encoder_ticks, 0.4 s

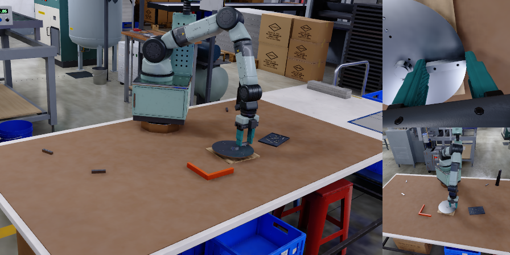R joints -77 58 -17 102 35 26 -4, 211 400 44, 0 -1 -100, -63 78 0, 52. Camera 1976 261 739, -94 -5 -35, -8 99 7
1173,2704,1852,3208,2445,2343,2007,52

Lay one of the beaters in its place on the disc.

1176,2709,1854,3204,2445,2341,2006,42
